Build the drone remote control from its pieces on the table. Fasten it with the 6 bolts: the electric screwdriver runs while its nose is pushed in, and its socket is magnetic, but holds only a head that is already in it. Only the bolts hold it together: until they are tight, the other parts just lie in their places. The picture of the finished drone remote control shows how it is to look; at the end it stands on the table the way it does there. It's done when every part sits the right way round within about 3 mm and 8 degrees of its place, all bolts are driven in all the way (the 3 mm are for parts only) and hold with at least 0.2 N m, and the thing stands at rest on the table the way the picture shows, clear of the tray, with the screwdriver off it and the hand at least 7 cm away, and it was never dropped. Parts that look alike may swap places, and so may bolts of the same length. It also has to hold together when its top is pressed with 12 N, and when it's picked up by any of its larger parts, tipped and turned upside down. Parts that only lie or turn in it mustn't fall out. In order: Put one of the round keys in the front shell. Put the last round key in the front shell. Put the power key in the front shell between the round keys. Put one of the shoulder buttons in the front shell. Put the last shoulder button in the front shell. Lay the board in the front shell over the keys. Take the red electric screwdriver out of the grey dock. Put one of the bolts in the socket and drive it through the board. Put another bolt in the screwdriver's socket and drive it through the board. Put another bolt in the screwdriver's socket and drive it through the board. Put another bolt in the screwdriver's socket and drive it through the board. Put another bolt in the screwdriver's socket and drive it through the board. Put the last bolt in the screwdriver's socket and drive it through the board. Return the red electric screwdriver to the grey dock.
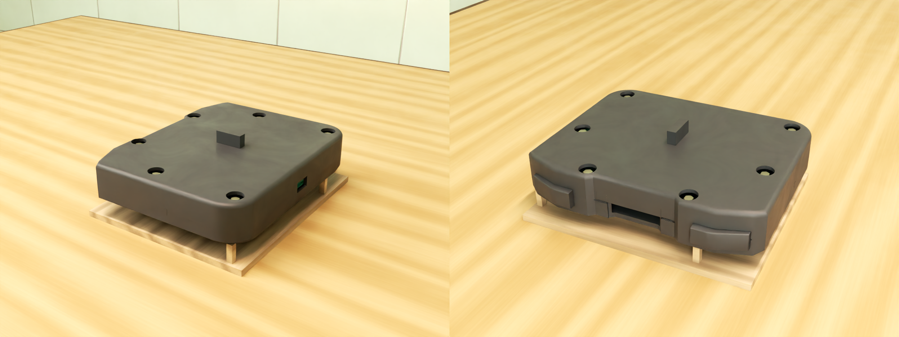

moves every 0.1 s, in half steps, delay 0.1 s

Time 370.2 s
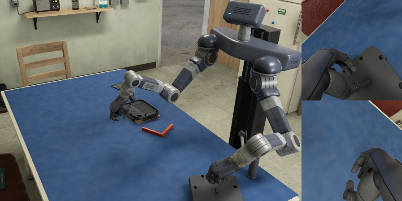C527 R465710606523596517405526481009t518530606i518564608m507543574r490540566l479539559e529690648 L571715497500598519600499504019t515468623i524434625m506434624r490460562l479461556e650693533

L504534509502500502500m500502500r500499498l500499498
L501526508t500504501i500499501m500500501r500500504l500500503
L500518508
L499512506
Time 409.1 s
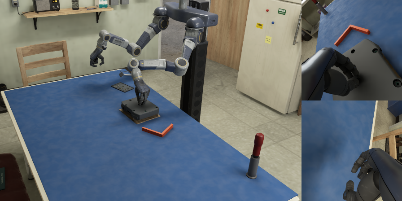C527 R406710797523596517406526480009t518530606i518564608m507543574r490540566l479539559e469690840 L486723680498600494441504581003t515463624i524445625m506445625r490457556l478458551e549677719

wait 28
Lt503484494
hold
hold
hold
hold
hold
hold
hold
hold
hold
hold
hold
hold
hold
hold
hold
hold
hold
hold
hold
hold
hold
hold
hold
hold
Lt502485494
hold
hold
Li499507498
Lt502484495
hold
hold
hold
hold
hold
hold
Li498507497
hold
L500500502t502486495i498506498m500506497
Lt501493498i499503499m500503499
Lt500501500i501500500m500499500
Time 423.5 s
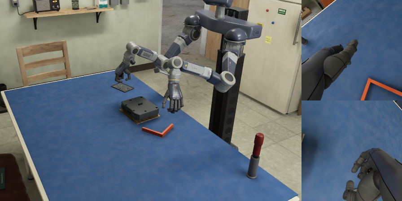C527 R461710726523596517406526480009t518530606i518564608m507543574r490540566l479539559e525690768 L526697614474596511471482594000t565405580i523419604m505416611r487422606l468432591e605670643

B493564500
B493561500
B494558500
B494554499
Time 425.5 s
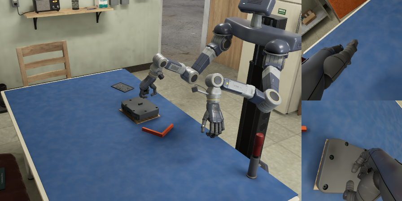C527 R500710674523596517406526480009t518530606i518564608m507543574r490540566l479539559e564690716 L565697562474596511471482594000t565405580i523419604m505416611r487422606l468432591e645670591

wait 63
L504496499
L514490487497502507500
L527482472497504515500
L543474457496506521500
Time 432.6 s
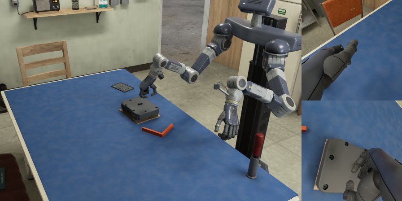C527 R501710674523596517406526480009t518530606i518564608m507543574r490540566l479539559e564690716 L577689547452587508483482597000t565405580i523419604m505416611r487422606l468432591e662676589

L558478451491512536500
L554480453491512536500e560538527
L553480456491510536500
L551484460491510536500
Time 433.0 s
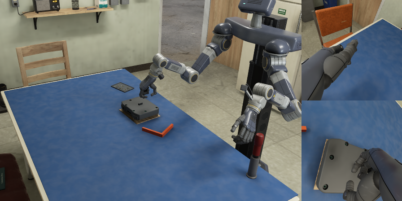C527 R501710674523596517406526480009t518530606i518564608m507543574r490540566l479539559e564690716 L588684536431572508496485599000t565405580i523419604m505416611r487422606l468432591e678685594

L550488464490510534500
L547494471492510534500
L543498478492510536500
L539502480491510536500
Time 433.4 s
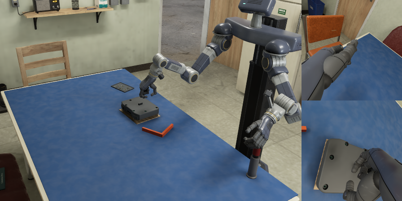C527 R501710674523596517406526480009t518530606i518564608m507543574r490540566l479539559e564690716 L598681528415552511508492599000t565405580i523419604m505416611r487422606l468432591e685693602

L537504481491510536500
L536506483491510536500
L533508490491510536500
L528512497490510534500
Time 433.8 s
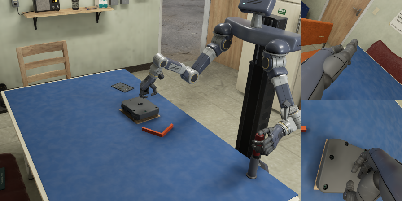C527 R501710674523596517406526480009t518530606i518564608m507543574r490540566l479539559e564690716 L606682524405528515517502599000t565405580i523419604m505416611r487422606l468432591e685699609

L527516503490510534500
L522520510491510536500
L517522517491512536500
L515524526492510534500
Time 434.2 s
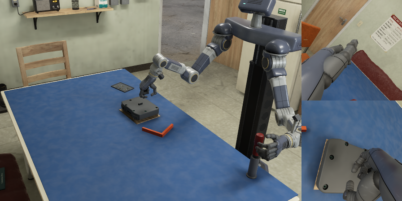C527 R501710674523596517406526480009t518530606i518564608m507543574r490540566l479539559e564690716 L611685525402503522522514597000t565405580i523419604m505416611r487422606l468432591e680704613

L513526534491510530500
L507522548492508524500
L500516557495506519500e493524540
L494510568498504513500
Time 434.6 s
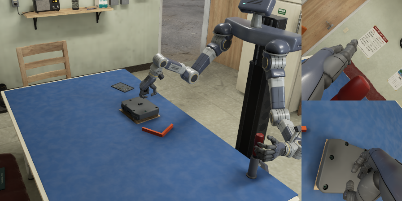C527 R501710674523596517406526480009t518530606i518564608m507543574r490540566l479539559e564690716 L613690533405484529524524594000t565405580i523419604m505416611r487422606l468432591e676708618

L493506571
L494502556
L495498538
L496498521
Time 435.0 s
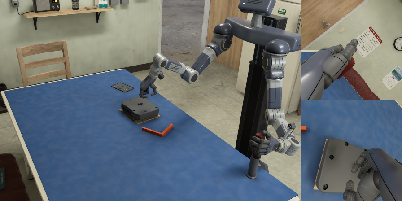C527 R501710674523596517406526480009t518530606i518564608m507543574r490540566l479539559e564690716 L612691546406481529524525594000t565405580i523419604m505416611r487422606l468432591e675714630

hold
hold
hold
hold
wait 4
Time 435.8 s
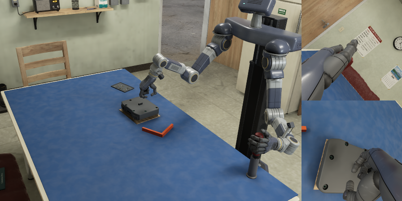C527 R501710674523596517406526480009t518530606i518564608m507543574r490540566l479539559e564690716 L611691547406481530525525594000t565405580i523419604m505416611r487422606l468432591e675715632

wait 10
Li499505498m500505498r500505498l501504498
Li499513493m500515492r501513492l502511493
L501500504500500502500i499510496r501513492
Li500497502m500513491r500512491l499498501
Lm500511490r500510490
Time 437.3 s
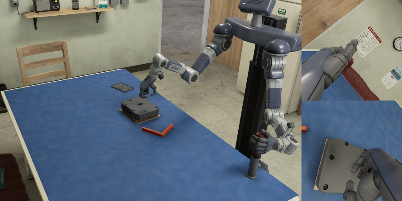C527 R501710674523596517406526480009t518530606i518564608m507543574r490540566l479539559e564690716 L611691547407480530524526594000t565405580i522428600m505430603r488435598l470441585e675715632

Lm500510489r500509490
Lr500508489
Li500505497m500501499r500501499l501503498
Li500506496m500502498r500501498
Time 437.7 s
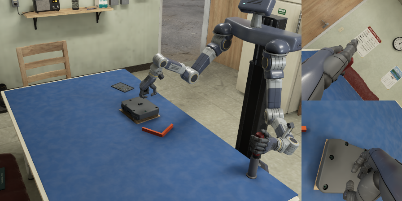C527 R500710674523596517406526480009t518530606i518564608m507543574r490540566l479539559e564690716 L611691547407480530525525594000t565405579i523422604m505439595r488445587l469434589e675715632

Li500506496m500502497r499501498l501504498
Li500506497m500503496r500502497l500504498
Li500506496m500504496r500502496l500504497
Li500507496m500504495r500502496l500504497
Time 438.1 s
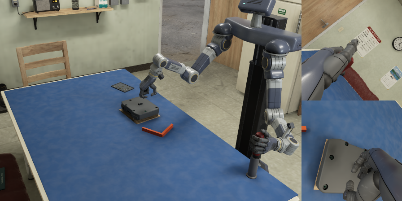C527 R500710674523596517406526480009t518530606i518564608m507543574r490540566l479539559e564690716 L611691547407480530525526593000t565405579i523429599m505440594r488446587l469440586e675715632

Li500506496r500502496l501503497
Lm499503496r500502497
Lm499503496r500502497
Li500504497r500502497l500502499
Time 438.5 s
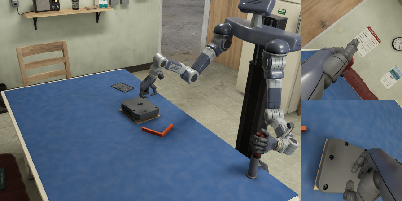C527 R500710674523596517406526480009t518530606i518564608m507543574r490540566l479539559e564690716 L611691547407480530525526593000t566405579i523433597m505442593r488448585l470443583e675715632

Lm501503496r500502497
Lr500502497
Li499504497r500502497
Lm501503496r500502497l500501499
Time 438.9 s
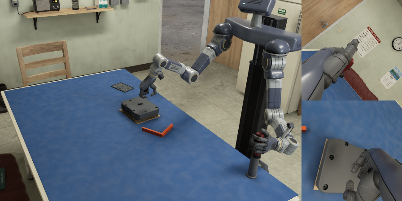C527 R500710674523596517406526480009t518530606i518564608m507543574r490540566l479539559e564690716 L611691547407480530525526593000t566406579i523434597m504444592r488450584l470444583e675715632

hold
Li500504497r500502497l500501499
Lm500503496l500501499
Lr500502496
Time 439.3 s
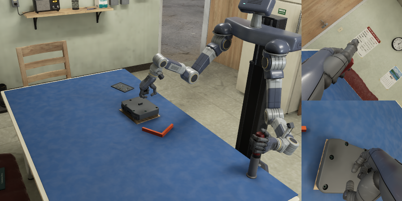C527 R500710674523596517406526480009t518530606i518564608m507543574r490540566l479539559e564690716 L611690547407480530525526593000t567406579i522436596m505445592r488452583l470445582e675715632

Li500504497l500501499
Lm500503496
Ll500501499
Li500504497m500502495r500502496
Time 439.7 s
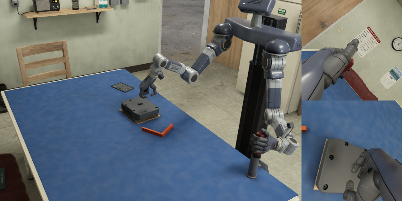C527 R500710674523596517406526480009t518530606i518564608m507543574r490540566l479539559e564690716 L611690548407479530525526593000t567406579i522437596m505447591r488453582l470446582e675715632

Lm500502495l500501499
hold
Lm500502496l501501499
hold
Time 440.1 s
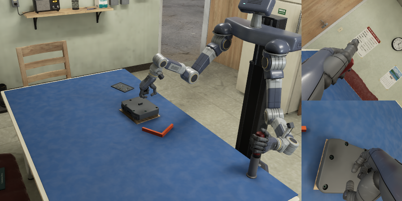C527 R500710674523596517406526480009t518530606i518564608m507543574r490540566l479539559e564690716 L611690548407479530525526593000t567406579i522438596m505447591r488454582l470446582e675715632

Lm500502495l500501499
hold
Li500504497l500501499
Lm500502495
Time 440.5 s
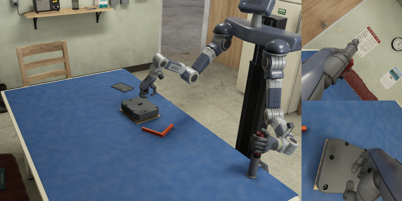C527 R500710674523596517406526480009t518530606i518564608m507543574r490540566l479539559e564690716 L611690548407479530525526593000t567406579i522438596m505448590r488454582l470447581e675715632

Lr500501496
Ll500501499
Lm500502495r500501496
hold
Lr500501496l500501499
Lm500502495
hold
Lr500501496
hold
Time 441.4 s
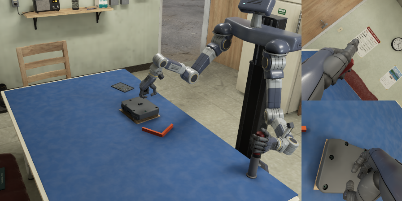C527 R500710674523596517406526480009t518530606i518564608m507543574r490540566l479539559e564690716 L611690548407479531525526593000t567406579i522439595m505449590r488455581l470448581e675715632

Li500503497m500502495
Lr500501496l501501499
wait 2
Lr500501496
Lm500502495l500501499
Li500503497
hold
Lr500501496
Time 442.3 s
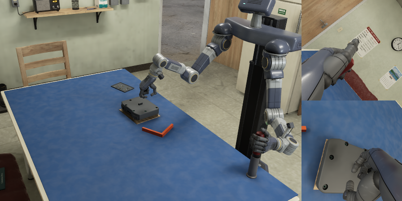C527 R500710674523596517406526480009t518530606i518564608m507543574r490540566l479539559e564690716 L611690548407479531525526593000t568406579i523440595m505449590r489455581l471449581e674715632

Li499503497l500501499
Lm500502495
hold
Li500503497r500501496
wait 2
Li500503497m500502495l500501499
Lr500501496
hold
Li500503497
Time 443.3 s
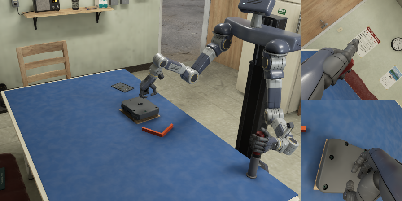C527 R500710674523596517406526480009t518530606i518564608m507543574r490540566l479539559e564690716 L611690548407479531525526593000t568406579i522441595m505450589r489456580l471449580e674715632

Lm500502495
hold
Lr500501496
hold
Li500503497
hold
Ll500501499
hold
L504502501
L504496497
L501486496i500503497m500502495r500501496
L499470492i500503497l500501499
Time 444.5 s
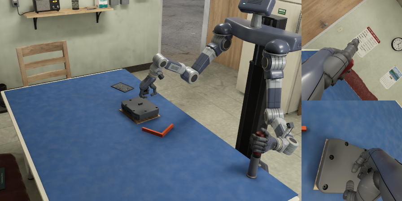C527 R500710674523596517406526480009t518530606i518564608m507543574r490540566l479539559e564690716 L610690547407479531525526593000t568406579i522441595m505451589r489456580l471450580e674715632

L497452493i500503497m500502495r500501496
L499442496i500503497m500502495r500501496l500501499
L500438500
L500434502i500503497m500502495r500501496l500501498e512492486
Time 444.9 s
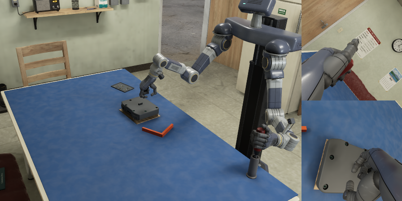C527 R501710674523596517406526480009t518530606i518564608m507543574r490540566l479539559e564690716 L610682546407479530524524594000t567406579i522443594m505453588r489458578l471451580e675714630

L500434502
L500436502i500503497m500502495r500501496
L501442504l500501498
L503444504i501503497m500501495r500501496
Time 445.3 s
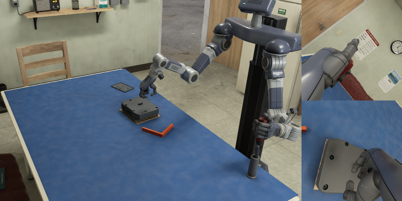C527 R501710674523596517406526480009t518530606i518564608m507543574r490540566l479539559e564690716 L609669545407479529524524594000t568406579i521444594m505454587r489460577l471452578e676712627

L502446502m500501495
L504446501i500503496m500501495r500501496l500501498
L504450499t496498501m500501495
L504458497496498501500m500501494r500500496
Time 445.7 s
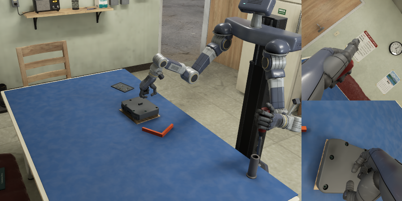C527 R501710674523596517406526480009t518530606i518564608m507543574r490540566l479539559e564690716 L610658545407480529524525594000t568406579i522446593m505456586r489462576l471453577e677710623

L502470498i500503496r500500496l500501498
L500484502498500500500m500501494
Lr500500496
Lm500501494r500500496l500501498
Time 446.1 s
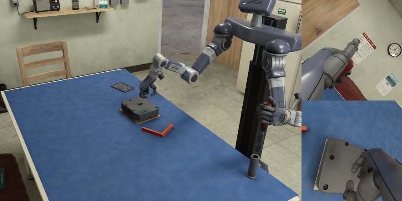C527 R501710674523596517406526480009t518530606i518564608m507543574r490540566l479539559e564690716 L610651544407479529523526594000t569407579i522447593m505457585r489463575l471454576e678709620

Lm500501494r500500496
Lr500500496
Lm500501494r500500495l500501498
Li499502496
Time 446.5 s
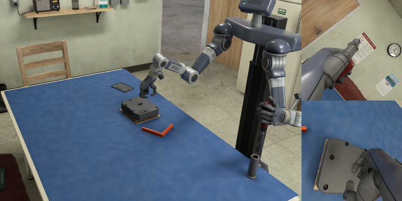C527 R501710674523596517406526480009t518530606i518564608m507543574r490540566l479539559e564690716 L610651544407479529523526594000t570407579i523448592m505459584r489464574l471455576e678709620

hold
Li499503496m500501494l500501498 B501498500
Lr500500495 B505491500
B511481500
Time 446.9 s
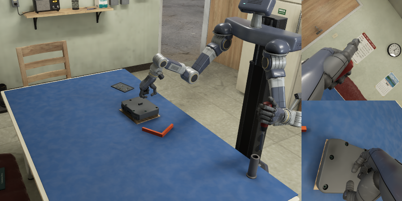C527 R500710674523596517406526480009t518530606i518564608m507543574r490540566l479539559e564690717 L610652544407479529523526594000t569406579i522448592m505459583r489464573l471456575e677709620

Lm500501494 B518470500
Li500503496l500501498 B523461500
Lm500500493 B527453500
B530448499
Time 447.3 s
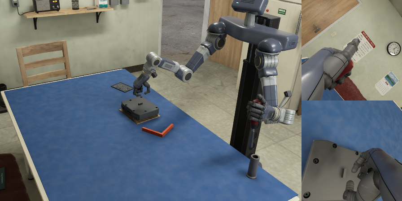C527 R488710680523596517406526480009t518530606i518564608m507543574r490540566l479539559e552690723 L598652551407479529523526594000t569406579i522449592m505460583r489465572l471457575e665709627

Lr500500495 B531446499
Li500503496 B532446500
Lm500500494 B531447500
B529450500
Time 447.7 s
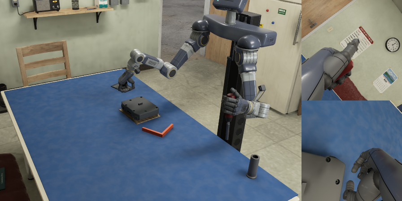C527 R464710694523596517406527480009t518530606i518564608m507543574r490540566l479539559e528690736 L573651564407479529523526594000t568406579i522450592m505461583r489466571l472458575e641709640

Li500503495 B525456500
Lm500500493 B521464500
B515473499
Ll500501498 B509483500
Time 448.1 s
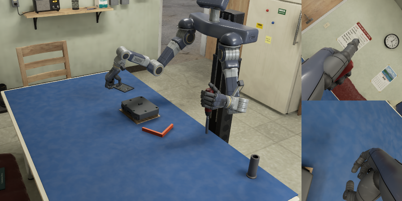C527 R444710705524596517406527480009t518530606i518564608m507543574r490540566l479539559e508690747 L553651575407479529523526594000t568406579i522451591m505461583r489466571l472458575e622709651

hold
hold
hold
hold
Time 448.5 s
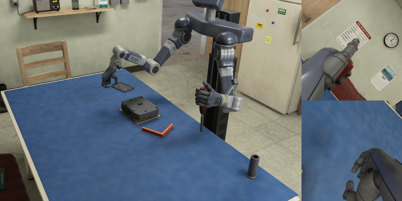C527 R440710707523596517406527480009t518530606i518564608m507543574r490540566l479539559e504690750 L550651578407479529523526594000t568406579i522451591m505461582r489466571l472458574e618709653

Lr499500495
hold
Lm500500493
Ll500501498
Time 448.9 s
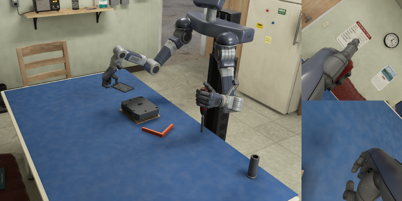C527 R440710707523596517406527480009t518530606i518564608m507543574r490540566l479539559e504690750 L550651577407479529523526594000t568406579i522451591m505461582r489466571l472458574e618709653

hold
hold
Ll501500497
hold
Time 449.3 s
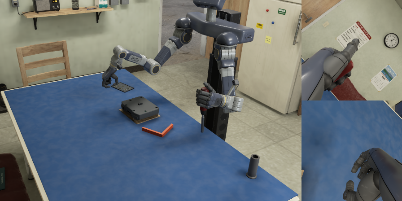C527 R441710707523596517406526480009t518530606i518564608m507543574r490540566l479539559e504690750 L550652577407479529523526594000t568406579i522451591m505461582r489467570l472459574e618709653

hold
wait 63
Rt500503500i500497500
R505504517498494500500t500501499i500498499
R509510537496488501500t500503499i500497499m500500498r500500498l500500498
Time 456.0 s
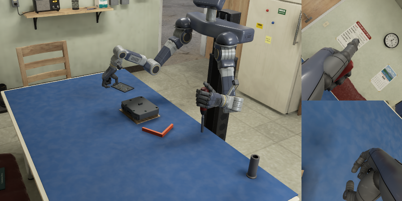C527 R441710707523596517406526480008t518530606i518564608m507543574r490540566l479539559e504690750 L550651577407479529523526594000t568406579i522451591m505461582r489467570l472459574e618709653

R511514559494482501500i500498499m500500497r500500497
R514518573492476501500t500502500m500500497r500500497l500500497
R515520583490472502500m500500497r500500497
R515520591488470500500t500501500i500499500m500500497r500500497l500501498
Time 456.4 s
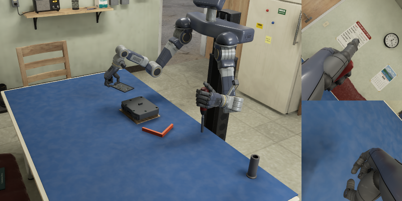C527 R443713718520597516409524467004t518533605i518561607m507543571r490540564l479539557e508698758 L550651577407479529523526594000t568406579i522451591m505461582r489467570l472459574e618709653

R516520595486470499500t500501500i500498500r500501498l500501498
R514522597486470499500t500502500m500500498r500501498
R512524595486470499500
R512526595483470497500i500499500r500501499
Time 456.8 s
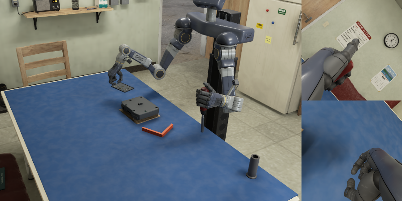C527 R446718738516598510419519445002t518534606i518559607m507543568r490540561l478540555e515707770 L550651577407479529523526594000t568406579i522451591m505461582r489467570l472459574e618709653

R512528595483468495500t500499501i500501501m499500506r500500502l500499502
R510530596481470495500
R509532594479472496500
R511536590479472496500m500500502r500500502l500500502
